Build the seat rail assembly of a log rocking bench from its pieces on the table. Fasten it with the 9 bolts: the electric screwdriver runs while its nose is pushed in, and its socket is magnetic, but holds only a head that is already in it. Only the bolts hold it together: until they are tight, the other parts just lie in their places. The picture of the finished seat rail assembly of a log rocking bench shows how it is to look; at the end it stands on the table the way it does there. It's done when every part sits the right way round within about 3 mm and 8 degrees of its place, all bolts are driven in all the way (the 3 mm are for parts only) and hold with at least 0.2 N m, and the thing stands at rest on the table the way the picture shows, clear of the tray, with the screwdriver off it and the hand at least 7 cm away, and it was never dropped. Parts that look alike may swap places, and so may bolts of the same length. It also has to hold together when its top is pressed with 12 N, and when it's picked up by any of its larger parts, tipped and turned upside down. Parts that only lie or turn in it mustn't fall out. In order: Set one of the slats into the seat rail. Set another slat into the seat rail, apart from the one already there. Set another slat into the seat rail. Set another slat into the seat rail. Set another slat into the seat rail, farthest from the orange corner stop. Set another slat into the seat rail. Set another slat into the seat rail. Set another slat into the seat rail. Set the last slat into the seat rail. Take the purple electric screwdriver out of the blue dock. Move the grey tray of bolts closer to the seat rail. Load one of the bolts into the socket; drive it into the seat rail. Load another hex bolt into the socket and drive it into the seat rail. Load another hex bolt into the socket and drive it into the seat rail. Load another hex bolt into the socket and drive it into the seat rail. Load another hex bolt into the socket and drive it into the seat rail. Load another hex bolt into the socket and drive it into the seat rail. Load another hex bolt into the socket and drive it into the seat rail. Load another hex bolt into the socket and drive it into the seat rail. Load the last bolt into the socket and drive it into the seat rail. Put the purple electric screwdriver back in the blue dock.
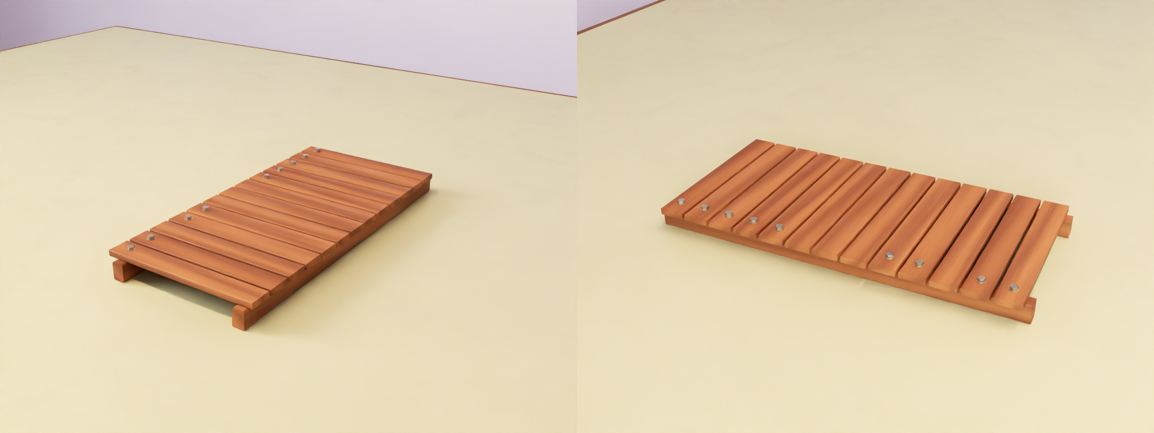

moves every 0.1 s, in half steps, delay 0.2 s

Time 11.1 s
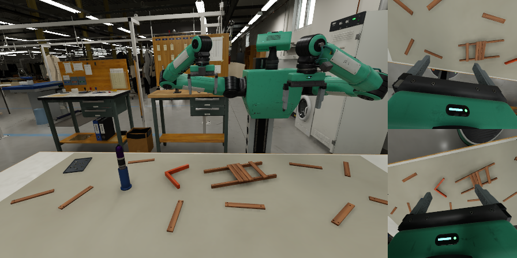C520 R511536479500600500600500491110e461522546 L602545426501600500400501509110e683529447

R503498502 L503498502
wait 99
R501492503 L501494503
R501480503e501482498 L501482503e497484501
R503464502e501464498 L503464502e498466499
R503452502e499450497 L503450502e500452500
R503444502e499444497 L503444502e498446499
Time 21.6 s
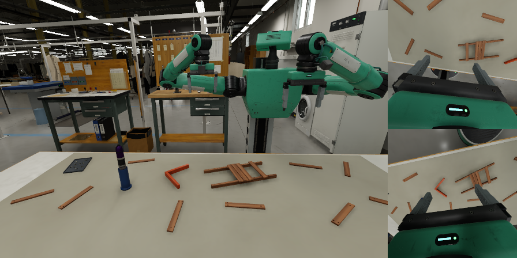C520 R510533479500600500600500491110e461521546 L601543426501600500400501509110e683528447

R503436502e499438497 L503438502e498440499
R503434502e499434497 L502434501e498436499
R502434501e497434498 L502434504e497436498
R501440503e497440498 L502440504e498444496
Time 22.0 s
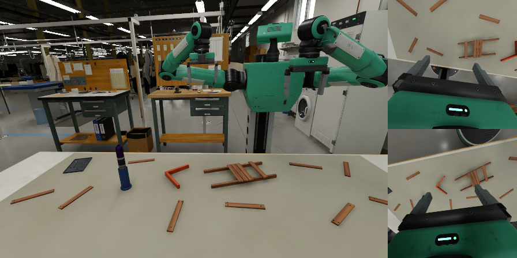C520 R510520479500600500600500491110e462506546 L602529426501600500400501509110e683513447

R502450504e495450497 L503452502e498454496
R503464502e494462494 L502466501
R503480502 L502480501
hold
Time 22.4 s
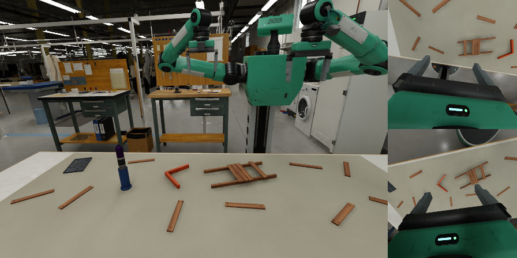C520 R510510479500600500600500491110e462497546 L602519426501600500400501509110e683504447

hold
hold
R503496502
hold
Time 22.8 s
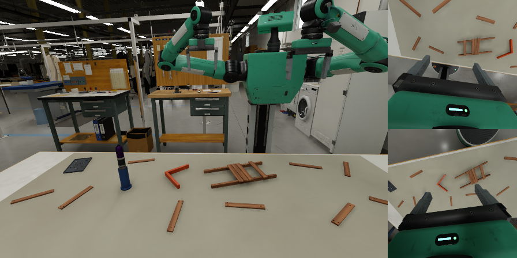C520 R510509479500600500600500491110e462495546 L601518426501600500400501509110e683502447

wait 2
B500495497
B501485491
B503471483
B504459475
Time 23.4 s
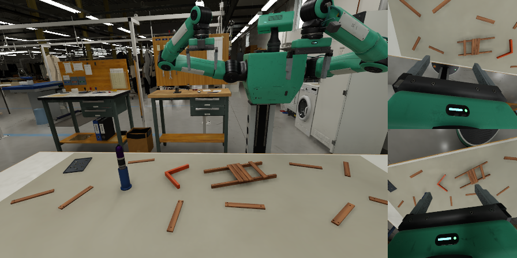C520 R510508479500600500600500490110e459495548 L600518426500600500400500510110e679501447

B504449469
B504443466
B505440464
B504442465
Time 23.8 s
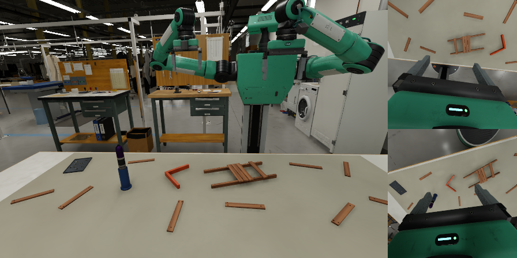C520 R484509488500600500598500482110e437495562 L570518428501600500401500517110e648501443

B504448468
B503456473
B503467480
B502482489
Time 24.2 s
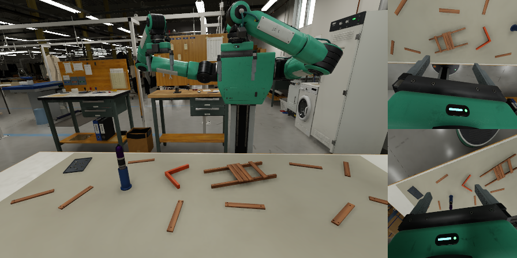C520 R452509504500600500596500473110e415495580 L532518436501600500404501527110e615501442

hold
hold
hold
hold
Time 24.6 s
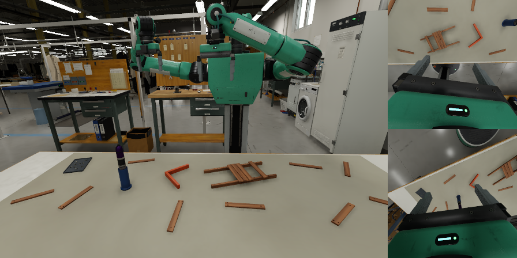C520 R444509509500600500595499470110e411495584 L522518438501600500404501530110e608502442

hold
hold
hold
hold
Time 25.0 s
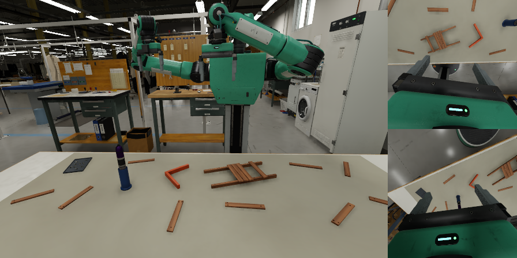C520 R444509509500600500595500470110e411495584 L522518438501600500404501529110e607501442

hold
hold
hold
hold
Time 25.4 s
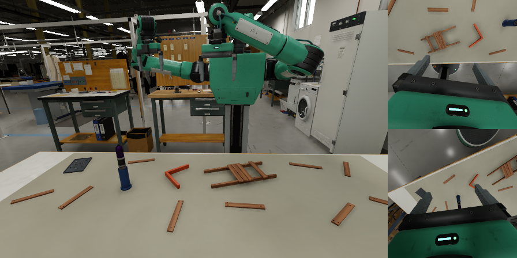C520 R445508508500600500595500470110e411495584 L523518438500600500404500529110e607501442

hold
R504498500
R505502496
R505510489
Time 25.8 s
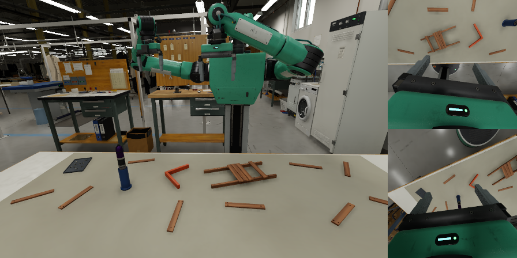C520 R445509508500600500595500470110e411495584 L523518438501600500404501529110e607501442

R505520480501502503500
R508528472502502504500e496502472
R512534465502500504500
R513544461500500504500e497510463
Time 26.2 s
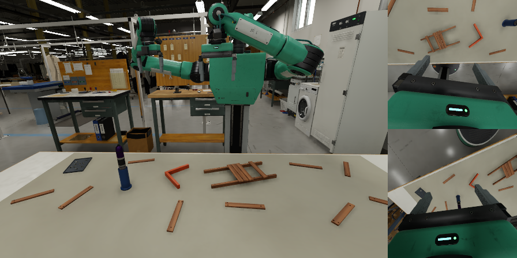C520 R445512505499600501595501469110e411495581 L523518438501600500404501529110e607501442

R513552456500500504500
R517558454501500503500e498520454
R521564452501500503500
R524572454e498530450
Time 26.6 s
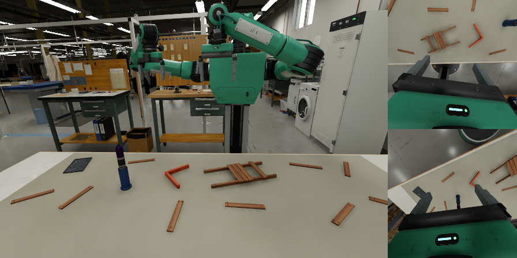C520 R447522496496600502595504469110e410497573 L523518438501600500404501529110e607501442

R528576454497498501500e498536450
R531578458e499542452
R532576463498496499500
R533576469499496497500e504542460
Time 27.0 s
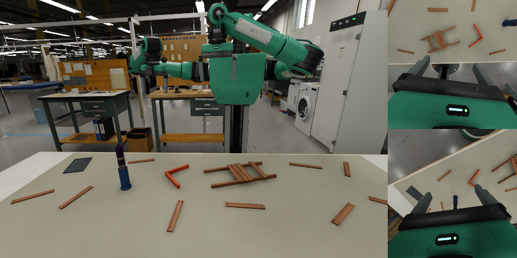C520 R451536487495600502595505470110e410502565 L523518438501600500404501529110e607501442

R534570472498496496500e504548463
R533564478498498496500
R529556483498498496500e504538474
R526546488
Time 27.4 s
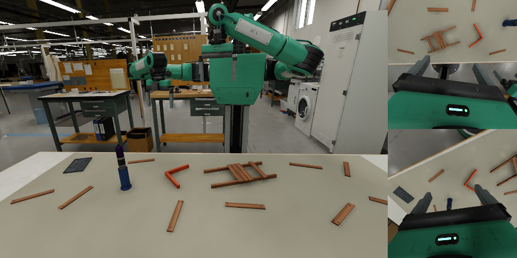C520 R458554479497600501596503473110e411512555 L523518438501600500404501529110e607501442

R521534492e503530483
R517522496498500499500 Le498496499
R510512499e502514497
Le501496498
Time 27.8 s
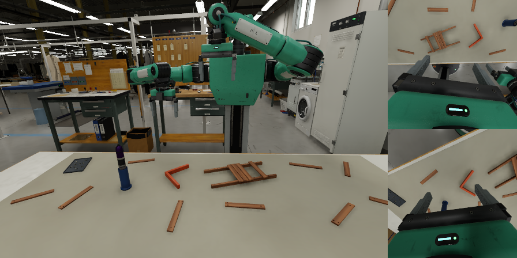C520 R463564476499600500596501473110e411518552 L523518438501600500404501529110e607502442

Re501510498
Le494508501
Re499494497
hold
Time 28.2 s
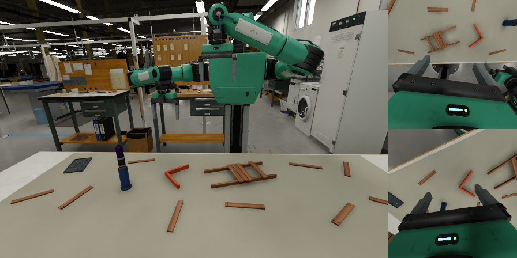C520 R464565476499600500596501473110e411519552 L523517438501600500404501529110e608501442

hold
hold
L505500503
L520512505499504502500e525494494
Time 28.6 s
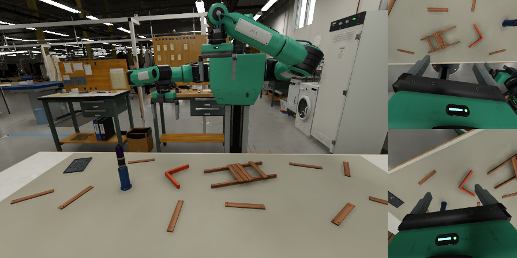C520 R464565476499600500596501473110e411519552 L523518438501600500404501529110e607502442

L538524507499508502500e552490492
L557536510498512503500e575490490
L566548511500514504460e589490494
L574554513500518504460e598484497
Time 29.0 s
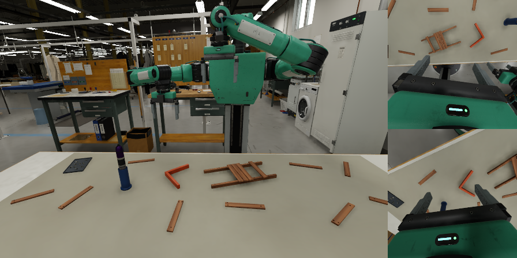C520 R464565476499600500596501473110e411519552 L528522439500600499406500533110e617500440

L580560515500524504460
L582558516498526503470e592530500
L585564515499528502500
L583560514497530501500
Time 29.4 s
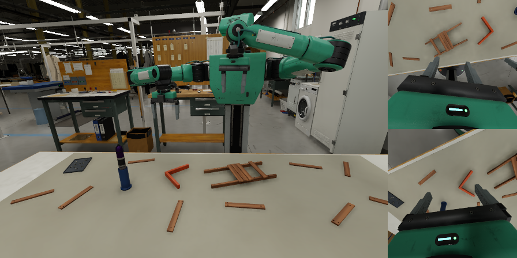C520 R464565476499600500596501473110e411518552 L543533441496600498412497547047e638502440

L583560514497532501500
L582560516497534501500
L585562515496534500500
L582560516497536498500
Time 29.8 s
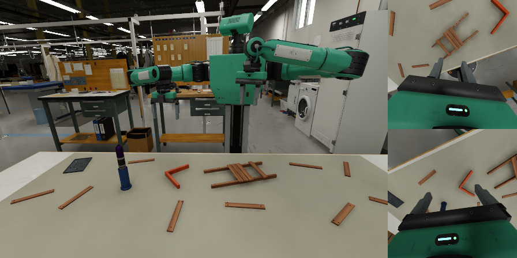C520 R464565476499600500596501473110e411518552 L560547444495600497425498566046e657511443

L582560516498536496500
L584564517498538496500e583526540
L584564517498540496500
L584562517498540496500
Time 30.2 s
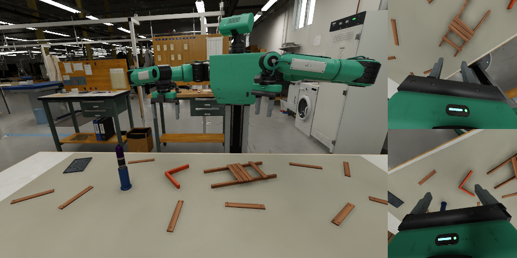C520 R464565476499600500596501473110e411518552 L578560447495600496445501583046e675518450

L584562517498540496500
L582560516500540496500e573528557
L584560517500540496500
L584560517500540496500
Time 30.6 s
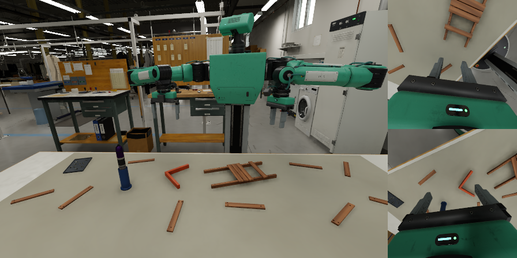C520 R464565476499600500596501473110e411518552 L595574450496600496472503596046e692523462

L585560518500540496500
L584560519500538496500
L583562518502536497500
L581564517502534497500
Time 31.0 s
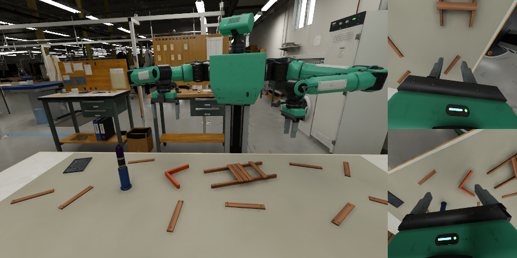C520 R464565476499600500596501473110e411518552 L613587454498600497501503600046e706525477

L578564515502532497500
L570562513501528498500
L556560509501522498500
L534554507501514498500
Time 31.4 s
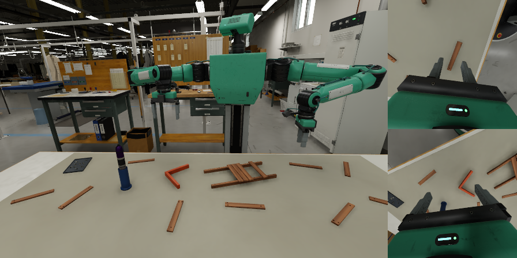C520 R464565476499600500596501473110e411519552 L630601457500600499525501597046e715524490

L514544504500508500500
L503524502
L499506502
hold
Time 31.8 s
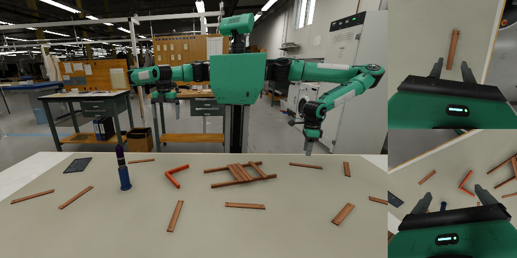C520 R464565476499600500596501473110e411519552 L636612458500600500534500594046e716524492

hold
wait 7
L498504503500500500486
L490514505
L481528507
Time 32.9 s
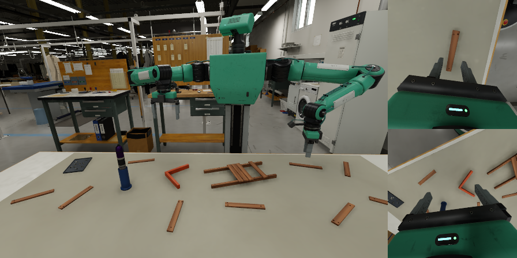C520 R464565476499600500596501473110e411519552 L636612458500600500534500594046e716525492

L477540507
L476546509500502500500
L484548507e479522470
L491542504
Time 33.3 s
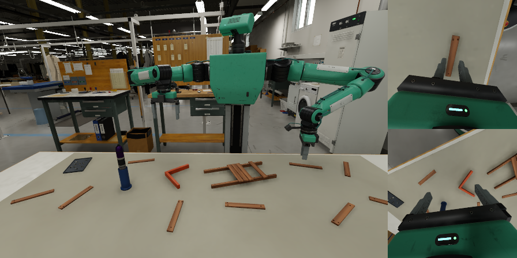C520 R464565476499600500596501473110e411519552 L632619459500600500534500594032e712530487

L497530501
L501518503
L501508503
hold
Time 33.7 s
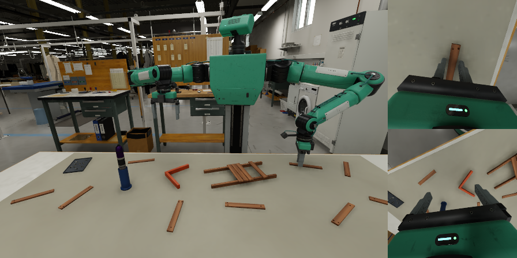C520 R464565476499600500596501473110e411519552 L630627459500600500535500594032e710532484

hold
hold
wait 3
L501498503500500500468
hold
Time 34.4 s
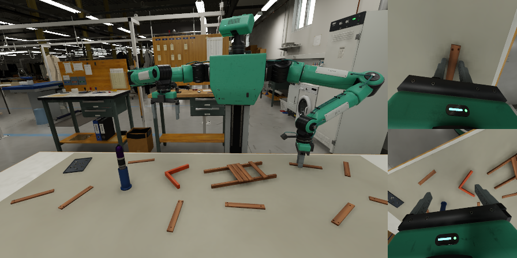C520 R464565476499600500596501473110e411519552 L630628459500600500535500594032e710532484

hold
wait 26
R507500500502500497500 L500494500
R526502495508500486500 L500478500
R548506487516500475500 L499458502500498500500
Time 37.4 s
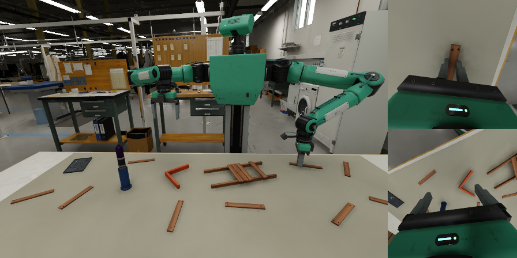C520 R464565476499600500596501473110e411519551 L630628460500600500535500594019e710532484

R568510481526502462500 L496440502502496504500
R581510480536504454460 L488430497505490508500
R585508480542508448460 L473426490507484511500
R585506480545510446460e533538436 L459424482509480512500
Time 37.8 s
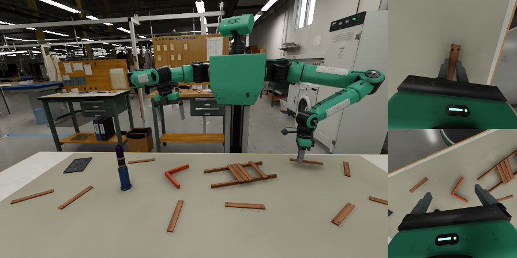C520 R475566472521597515594484471109e415524541 L629618459498600501533500594019e713528487

R580504481547514447460 L447430476511478516500
R576502479548516450473 L438434471512476519500
R571500481549518451500 L432438469515474521500
R571496481551518452500 L429436470516474524500
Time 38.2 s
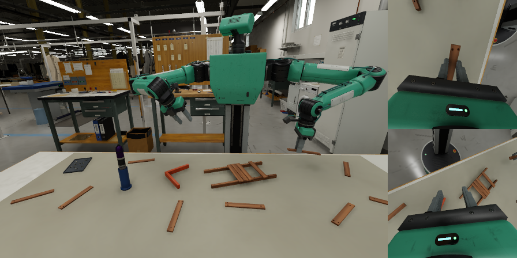C520 R493568468557572541580462454033e422533528 L620603455487599507518496598019e711526483

R567496480554520456500 L427438469516474524500
R565496479554522458500e537560474 L430438468516472524500
R561496477555522461500 L430438468519472526500
R561496474558522463500 L430438468521474527500
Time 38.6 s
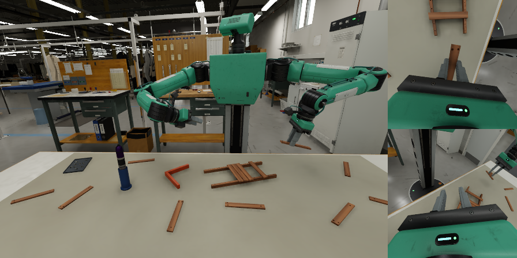C520 R508567463581530551559462429033e430546521 L605590448469594514501486599019e706526477

R562496472559522466500 L427438469521474527500
R561496470561524467500 L426438468521474527500e471502468
R559496469561524470500e532556506 L427436466521476527500
R558498468562522472500 L430436466522480525500
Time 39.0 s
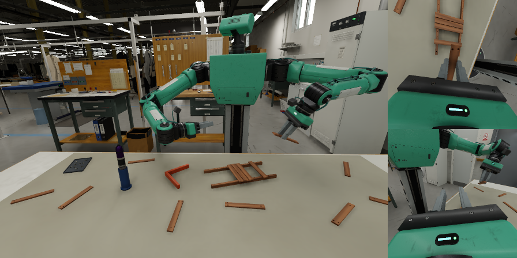C520 R521567456591487540538484409033e438560520 L590577441449584519485469594019e701527471

R562500465564520474500 L428438467522480525500
R564504462565520475500 L428440467523482524500
R569506458564520476500e534552514 L427440469521484523500
R570506459563518478500 L428444472520486522500
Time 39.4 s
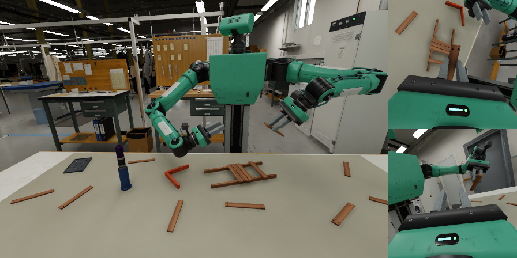C520 R534567448589456512524522406033e445571523 L575564433432569523479451585019e693528464

R568502462558516482500 L433458479516490517500
R561494467546514486500 L441474489513492513500
R550484477529508492500 L452494501
R536480487514504497500 L465506507502498504500
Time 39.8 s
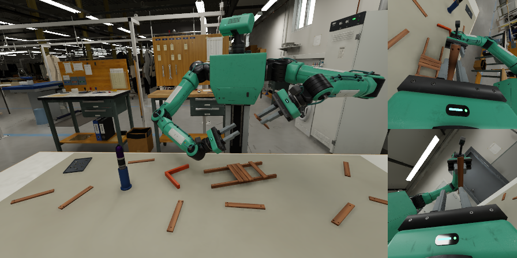C520 R548568439581445479520558421033e452581526 L560554427421556525480437575019e684531457

R519486495 L482506506
hold
R498496503
L500498504
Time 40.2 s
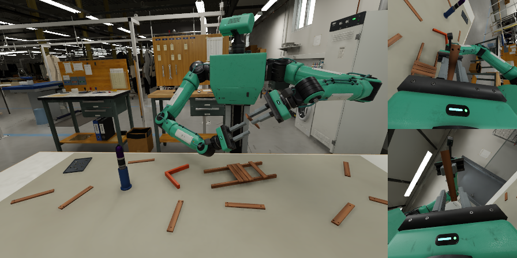C520 R555566436578445471519565427033e455582525 L554555427419553525480435573019e681533456

hold
hold
L499498502
hold
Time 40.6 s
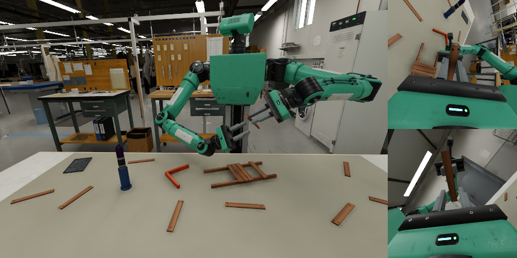C520 R554566436579445471519565427033e454582525 L554555427419553525480435573019e681533456

hold
R501498503
R509492501e505496489
R518484497501500498500
R524480496
R525480497
R521482497498500499500
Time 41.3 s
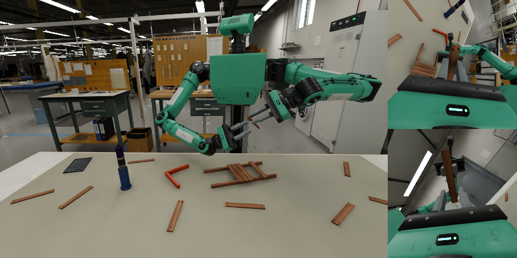C520 R557564436578445471519565427033e456582523 L554555427419553525480435573019e681533456

R515486498
R510492499
R506492499501500498500
hold
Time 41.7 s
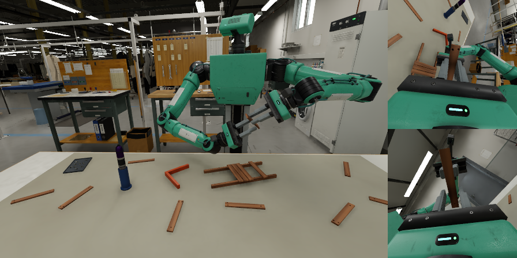C520 R561561435578444472520565427033e458582521 L554555427419553525480435573019e681533456

hold
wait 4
R498500503
hold
hold
